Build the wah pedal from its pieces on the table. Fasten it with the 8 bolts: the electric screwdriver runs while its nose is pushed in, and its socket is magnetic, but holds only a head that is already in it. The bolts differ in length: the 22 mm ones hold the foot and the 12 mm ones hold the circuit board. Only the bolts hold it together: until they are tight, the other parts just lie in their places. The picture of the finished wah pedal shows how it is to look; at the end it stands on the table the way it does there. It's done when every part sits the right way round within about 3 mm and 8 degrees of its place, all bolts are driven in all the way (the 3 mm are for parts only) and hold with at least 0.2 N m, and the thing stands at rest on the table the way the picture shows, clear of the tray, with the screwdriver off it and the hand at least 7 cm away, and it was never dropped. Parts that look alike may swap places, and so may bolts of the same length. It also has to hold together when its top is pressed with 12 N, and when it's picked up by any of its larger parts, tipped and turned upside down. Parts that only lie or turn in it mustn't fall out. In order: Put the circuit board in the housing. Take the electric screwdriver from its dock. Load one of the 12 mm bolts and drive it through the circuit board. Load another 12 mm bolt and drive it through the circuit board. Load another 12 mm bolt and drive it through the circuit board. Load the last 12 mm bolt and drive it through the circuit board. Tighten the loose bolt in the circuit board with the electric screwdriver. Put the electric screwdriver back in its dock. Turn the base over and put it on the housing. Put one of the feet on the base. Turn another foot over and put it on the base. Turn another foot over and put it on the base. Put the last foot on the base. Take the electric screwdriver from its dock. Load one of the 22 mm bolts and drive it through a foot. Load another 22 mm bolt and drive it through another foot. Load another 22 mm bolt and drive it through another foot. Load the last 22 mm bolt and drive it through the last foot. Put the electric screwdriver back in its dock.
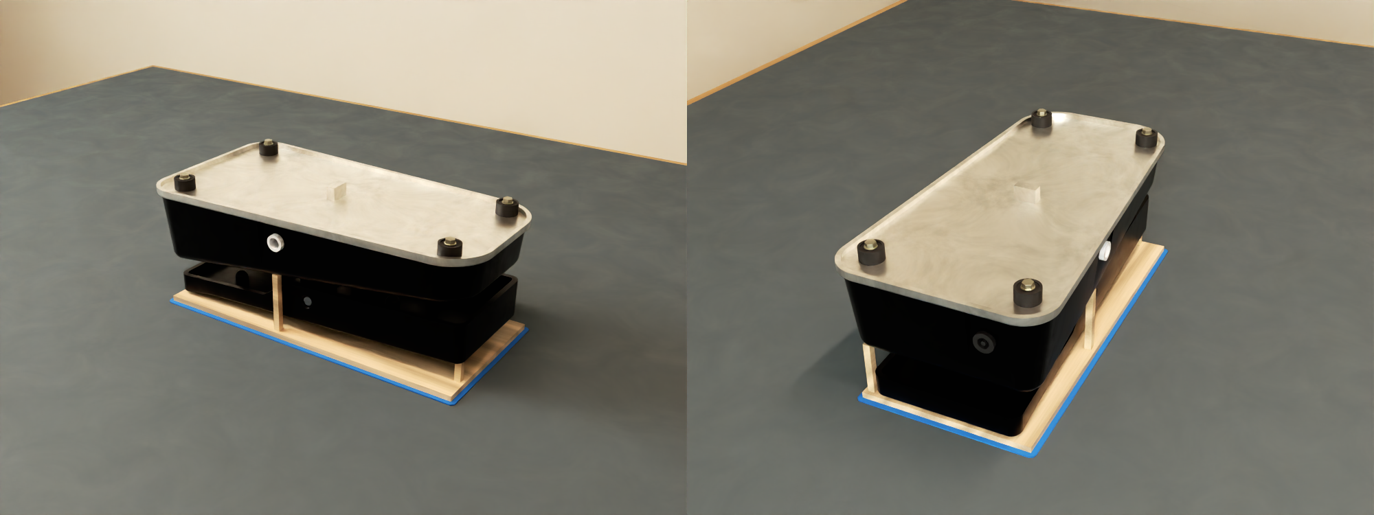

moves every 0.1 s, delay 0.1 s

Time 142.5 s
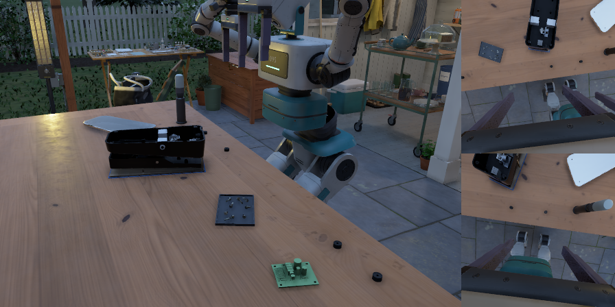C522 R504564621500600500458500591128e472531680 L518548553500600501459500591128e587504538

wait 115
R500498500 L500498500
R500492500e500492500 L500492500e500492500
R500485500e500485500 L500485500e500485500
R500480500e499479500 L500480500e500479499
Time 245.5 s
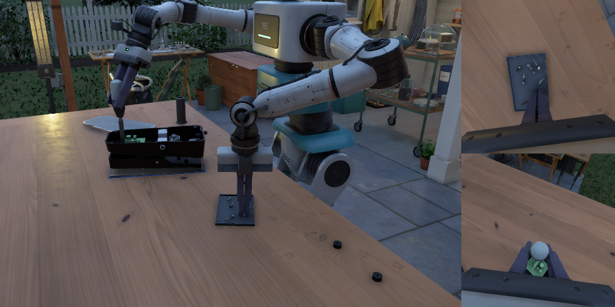C522 R415577523463587467432500574037e460516619 L508631461500600499600500500002e576535447

hold
hold
hold
R500503500
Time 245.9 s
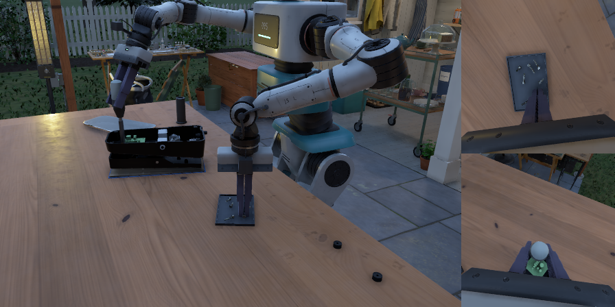C522 R415577523463587467432500574037e460516619 L508631461500600499600500500003e576535447

R500500500
R500498500 L500499500
L500497500
L500492500
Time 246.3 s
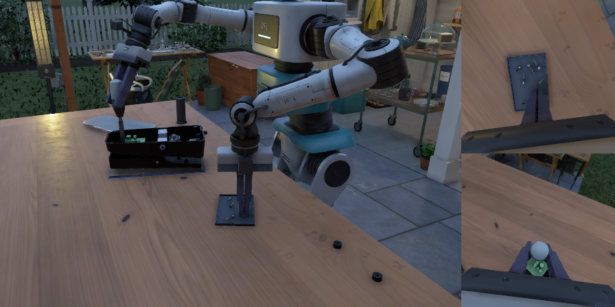C522 R415577523464587467432500574037e460516619 L508631461500600499600500500003e576535447

L499488499
L500486499
L501487499
L500490499
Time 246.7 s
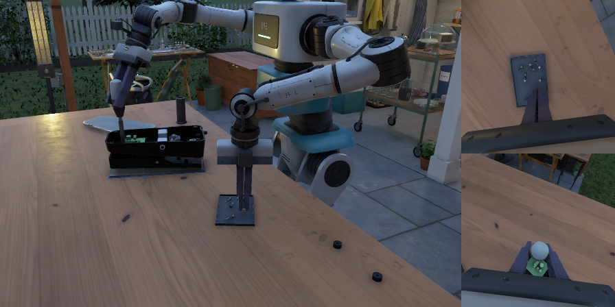C522 R415577523463587467432500574037e460516619 L508626461500600499600500500003e578534447

L500495500
hold
hold
L500500500
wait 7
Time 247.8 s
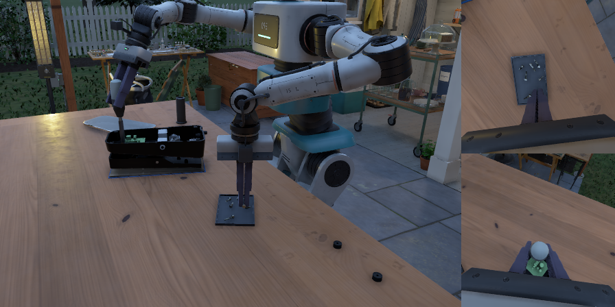C522 R415577523463587467432500574037e460516619 L508624461500600499600500500003e578533447

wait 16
R500499501
L498500501499501500500
L494499502497503501500
L490497503494507503500
L486496504490510504500
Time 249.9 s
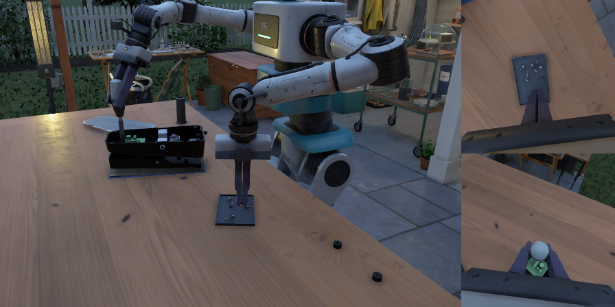C522 R415577523464587466432500574037e460516619 L506624461499600496600501497003e577533447

R500498500 L481495506487514506500
R500497500 L477493508485517508500
R500494500 L473491513484520510500
R500490500 L471491519484521511500
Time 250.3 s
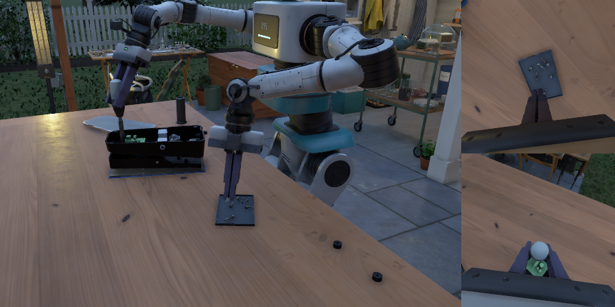C522 R415577523464587467432500574037e460516619 L498621464486596478596508474003e573534446

R502485500500499500500 L471490523484521511500
R505484499500498500500 L471489525485522512500e479505501
R511482497500496501500 L472488525486522513500
R518480494500494501500 L473486526486522514500
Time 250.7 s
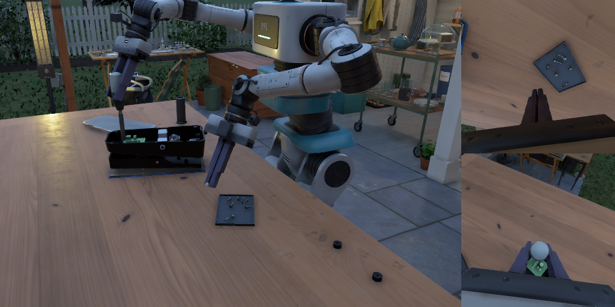C522 R417570523464587466430500571037e460513619 L483616476456583465577514438003e562538447

R526479490500492500500 L475486528487522514500
R532479487500490500500 L475485529488522515500
R537480484500489501500 L477483529489522516500
R540479481500489501500 L480482530489522516500
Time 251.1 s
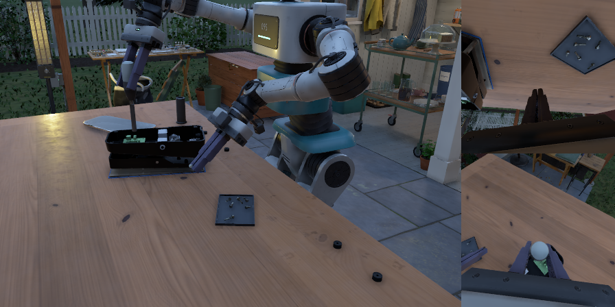C522 R430561517469587461421499561037e462509618 L473609488429563470549514414003e558542448

R543481480500489500500 L483482529489522517500
R544485481500490499500 L485482527490521518500
R543488482500491499500 L488482524491520518500
R541490483499491499500 L491481521491519518500e511500499
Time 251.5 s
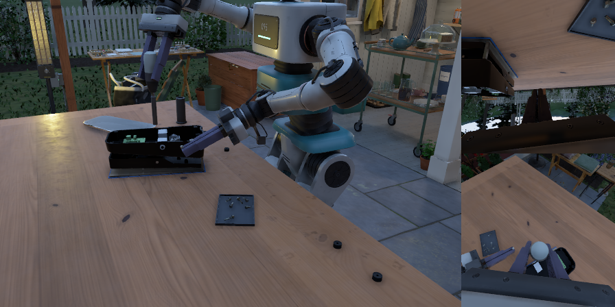C522 R447555510475587457413499550037e464505614 L467602499411542485521509403003e559544448

R537492484499492499500 L494482517492516516500
R532494486500493499500 L496484514493514514500
R521496490500495499500 L498490510496509509500
R508498496 L499496504498504504500
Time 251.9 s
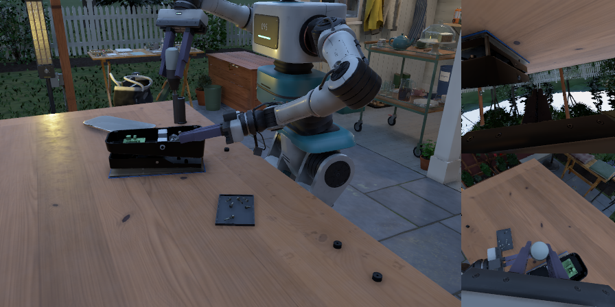C522 R462552503481587454408500539037e467503609 L464596506402521503497500400003e564545448

R501499500500499500500
hold
hold
hold
hold
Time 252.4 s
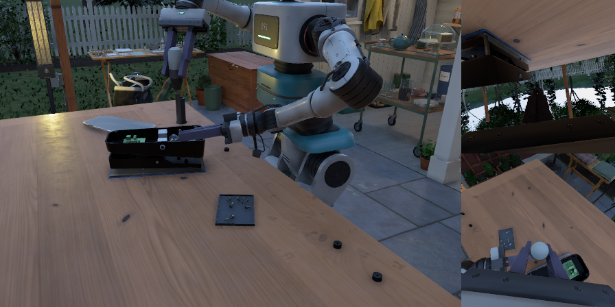C522 R463552502481587454408500538037e468503608 L464595507402519505495499400003e564545448

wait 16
R500502501
R500505501
R500508501
R500508501
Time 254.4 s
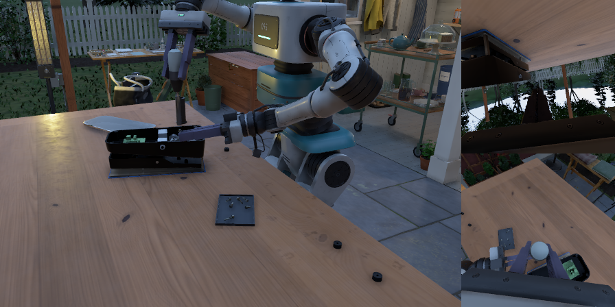C522 R463554503481587454408500538037e467504608 L464595507402519505495499400003e564545448

R501507501
R501505501
R500504501
R500504501
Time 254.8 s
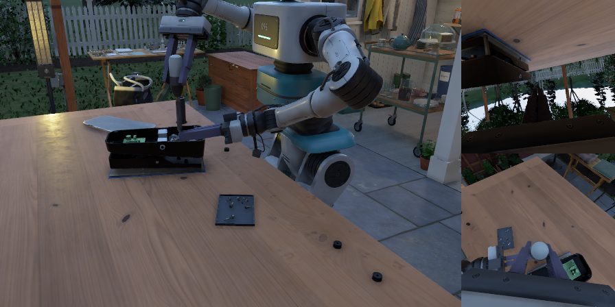C522 R463557503481587454408500538037e467505608 L464595507402519505495499400003e564545448

R500506501 L500498500
R500507500 L500497500
hold
R499504500
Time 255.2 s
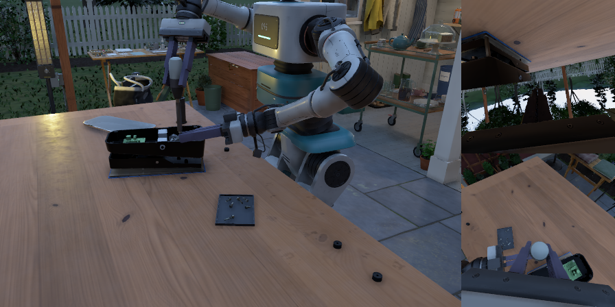C522 R463558503482587454408501538037e466506609 L464596507402520505495499400003e564545448

hold
R500504500
hold
R501503501
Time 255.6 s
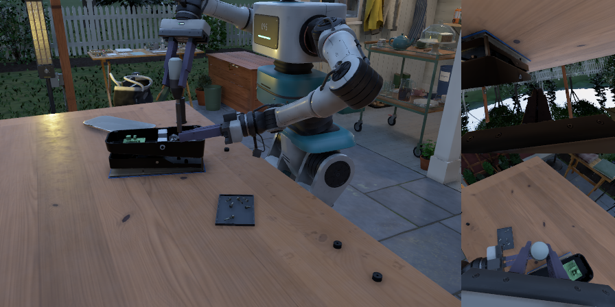C522 R463559503482587454408501538037e466506608 L464595507402520505495499400002e564545448

hold
R500504502 L500498500500500502500
L499498500500500506500
R500505501 L499499500501500511500
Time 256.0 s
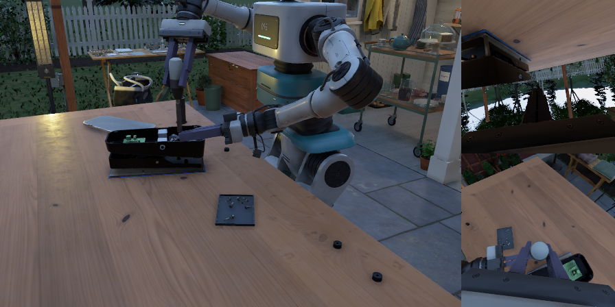C522 R463559503481586453408501538037e466506609 L464595507402518505495499400002e564545448

R501505500 L499498500501499513500
R501505500 L499498501501499513500
L499498501500500509500
R501504501
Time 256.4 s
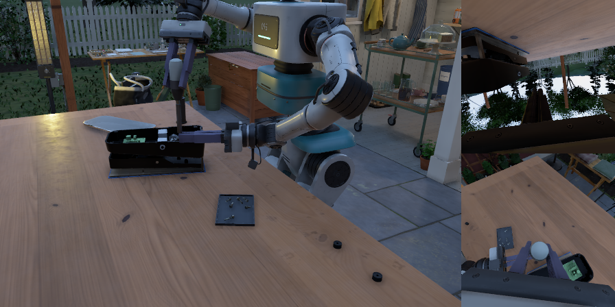C522 R463559503481587454408500538037e466507608 L464596507400501504496500400002e560552450

hold
R500503501 L500497500500500501500
R500501500 L500497500
R500499500
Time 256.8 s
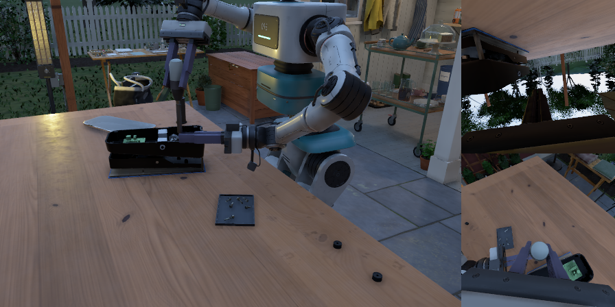C522 R463559503481587454408500538037e466507609 L464595507400500504496499400002e560552450

R501499500
hold
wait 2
R500501500
hold
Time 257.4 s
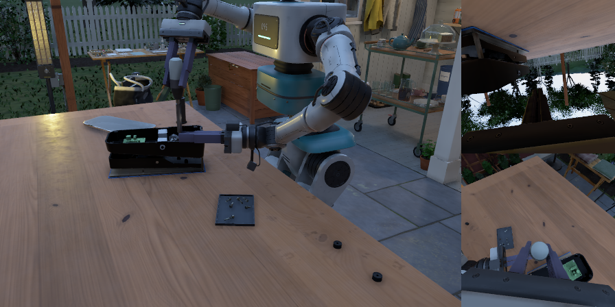C522 R463559503481587454408500538037e466506608 L464595507400500504496499400002e560551450

hold
hold
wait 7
L500500500500500501500
hold
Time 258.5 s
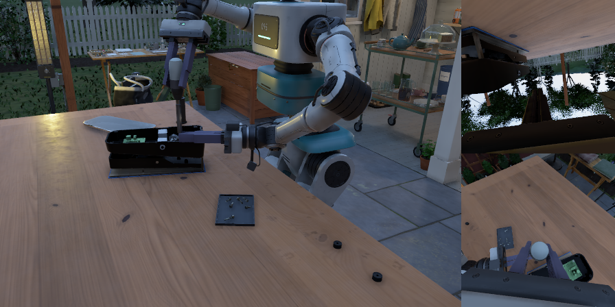C522 R463559503481587454408500538037e466506608 L464595507400500504496499400002e560552450

hold
hold
hold
hold
L500499500
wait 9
L500499500500500500514
L500500500500500500508
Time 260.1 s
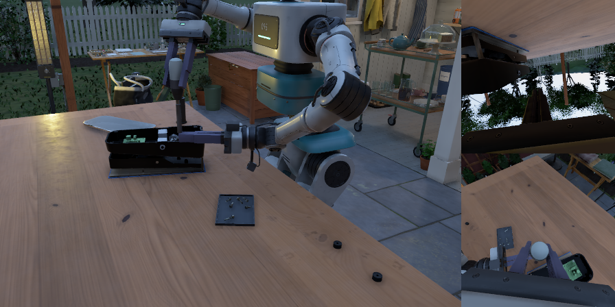C522 R463559503481587454408500538037e466506608 L464595507400499504496499400002e560552450

hold
hold
hold
L501500500500500500497
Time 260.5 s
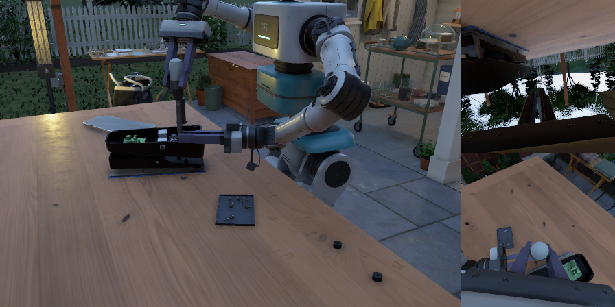C522 R463559503481587454408500538037e466507608 L464595507400499504496499400011e560552450

hold
R500499500
hold
L501500501
R500497501 L503500501
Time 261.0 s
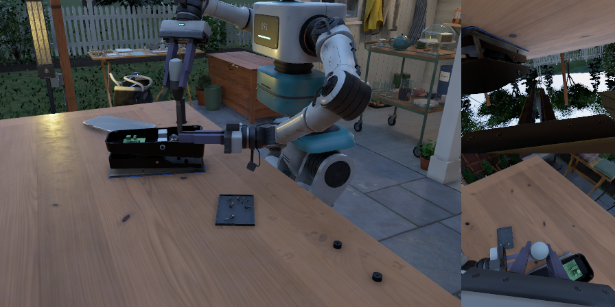C522 R463559503481587454408500538037e466507608 L464595507400499504496499400011e560552450

R499496501 L507501501
R498494501 L510502500499501500500
R494493503500501501500 L514503501497503498500
R492493506500503502500 L517502501495505496503
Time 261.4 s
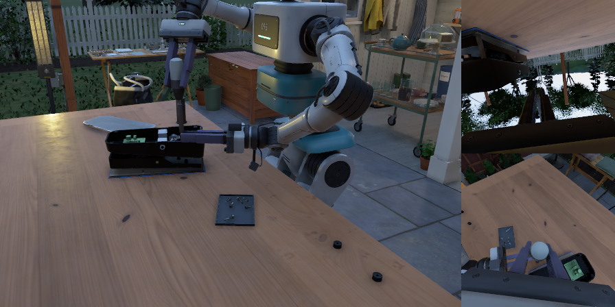C522 R463559503483587454407502538037e466507608 L466595507400499505495499400007e562551449

R489497513500504500500 L517500502492507495500
R483499519500505499500 L517499502488510493500
R476502526500506499500 L517499503485514491500
R471504532501506499500e490500528 L518500503483517489500
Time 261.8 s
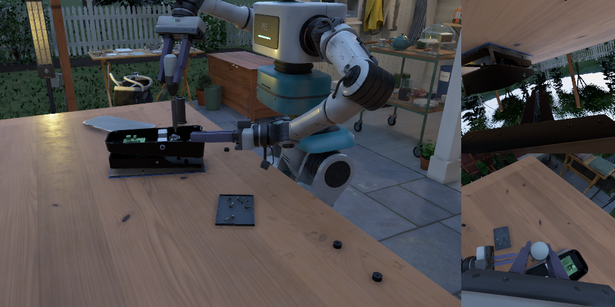C522 R458557508479587455410501543037e465506613 L473595508401509515484487402006e573544447

R468505536501506499500 L517501502482518489500
R468505538501506500500 L517503500482519489500
R474505531500504500500 L514504499485516491500
R483502520500502500500 L510503499490511494500
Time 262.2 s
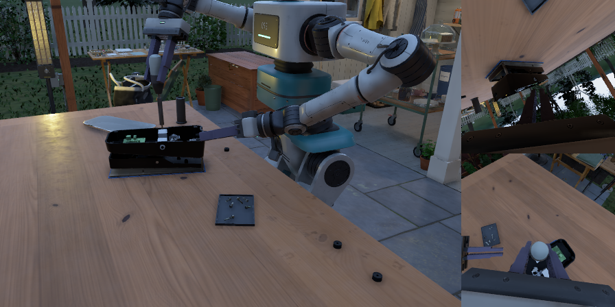C522 R443560525476587458415501552037e460507630 L481596508413533536453466418009e594531450

R489502513501502500500 L506502500493508496500
R490502511 L505502499494506496500
R489502512500501500500 L505502499494506497500
R489502512499501500500 L505503498494506497500
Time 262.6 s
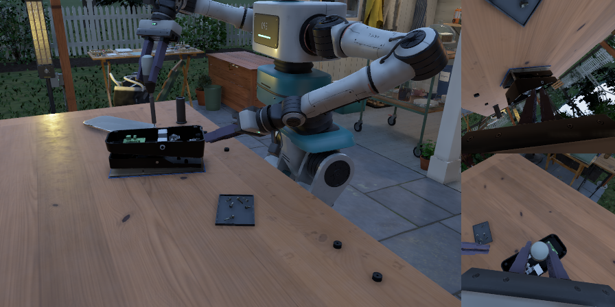C522 R438561530475588459416501554037e459508633 L484597507419542541443461428009e597530451

R488504514499502501500 L507503498492509496500
R484508518500502501500 L511505496488515494500
R482513520500502501500 L514506493484519492500
R484517516 L514508490482520492500
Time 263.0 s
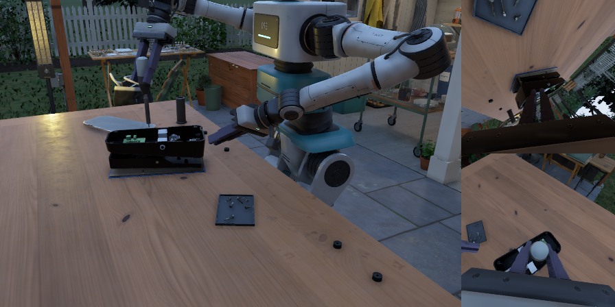C522 R432563537473587459417501556037e458510639 L488599506429553546431456443009e600530452

R490518510 L513510488481520492500
R496517504500500501500 L513511487481520493500
R500513501 L513512486481520493500
R500505500 L511513485480520494500
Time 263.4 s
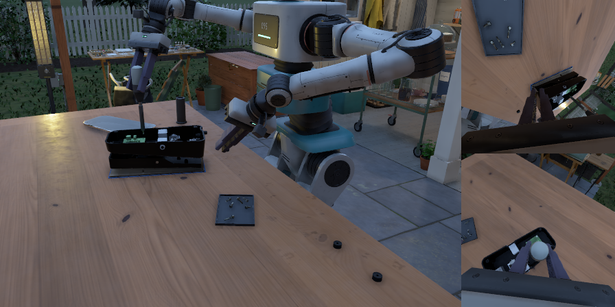C522 R428571542472587459417500556037e457515644 L493603501450573547414454480009e596530451

L508514483480520495500
L506514483480520495500
L505515482480520496500
L504517481479519496500
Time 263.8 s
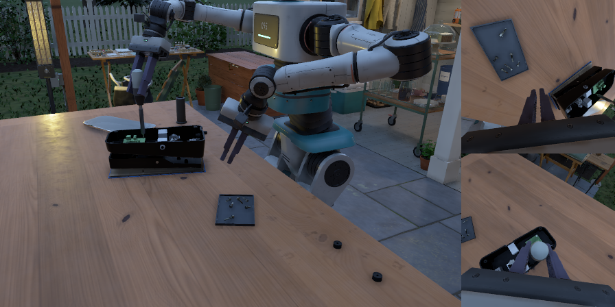C522 R427573542472587459417500556037e457516644 L497608494469589535410461520009e588531448

L503518480479518497500
L502517479479518498500
L501518480479518498500
L499518483479517499500
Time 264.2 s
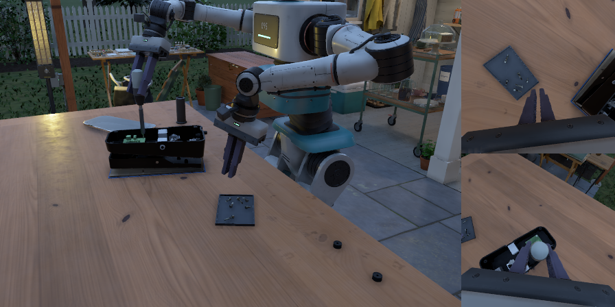C522 R427573542472587459417500556037e457516644 L498616485480597513420476555009e579532447

L498517485481515500500
L498514486483512500500
L498510490488509500500
L498504496494504501500
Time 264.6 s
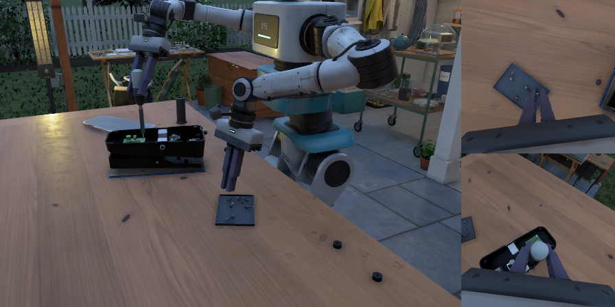C522 R427573542472587459417500556037e457516644 L498623478481598489435496576009e570535446

L500501499498501500500
hold
hold
hold
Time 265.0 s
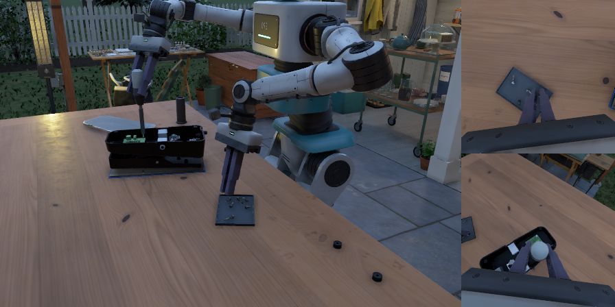C522 R427573542472587459417500556037e457516644 L497625477480597484438500578009e569536446

hold
hold
hold
hold
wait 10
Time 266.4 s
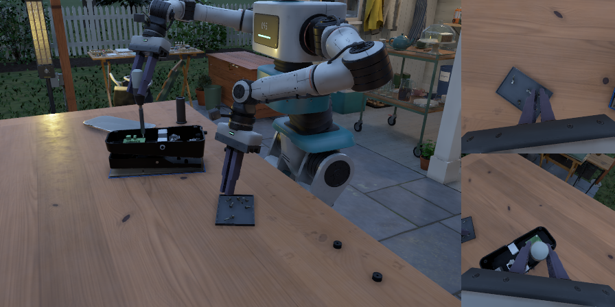C522 R427573542472587459417500556037e457516644 L497625477480597484438500578009e569536446

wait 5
R500501500
R500502500
R500504500
R500504500
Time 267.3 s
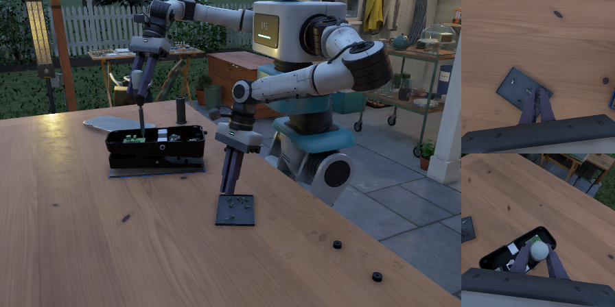C522 R427574541472587459417500556037e457516644 L497625477480597484438500578009e569536446

R500505501
R500506501e500499501
R500508501
R500508500
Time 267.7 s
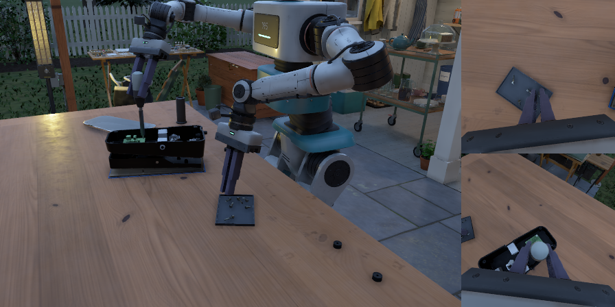C522 R427575541472586458417500556037e457516644 L497624477480597484438500578009e569536446

hold
R501502501
hold
hold
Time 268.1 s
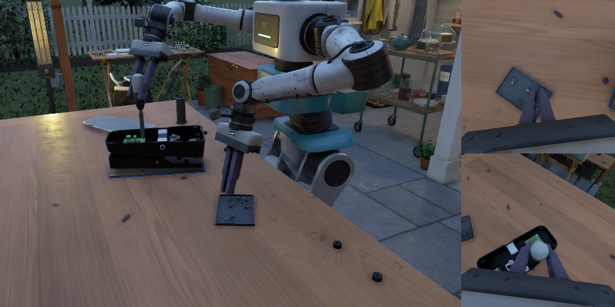C522 R427576541471586459417500556037e457516644 L497625477480597484438500578009e569536446

hold
hold
hold
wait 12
R500504500 L500502500
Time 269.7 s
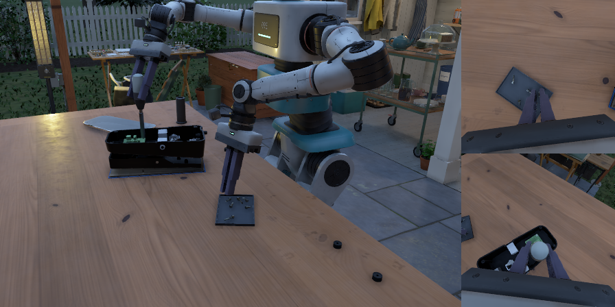C522 R427576542471586459417500556037e457517644 L497624477480597484438500578009e569536446

R500506500 L499505500
R500507500 L498508499
L497511499
R499506500 L498511499
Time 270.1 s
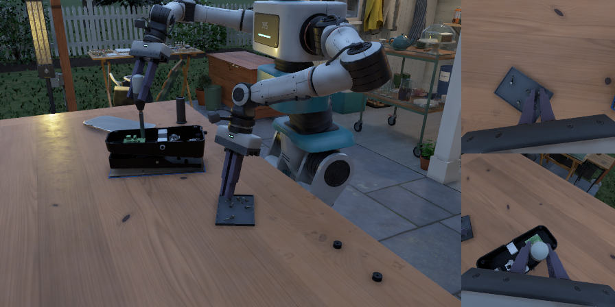C522 R427577541472587459417500556037e457517644 L497627477480597484438500578009e568536446

L499509499
L499506499
hold
hold
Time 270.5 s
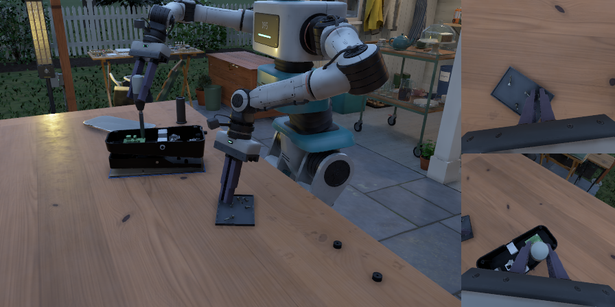C522 R427577541472587459417500556037e457517644 L496630477480597484438500578009e566537447

hold
L500500500500500500503
L500500500500500500503
R500505500 L500500499500500500503
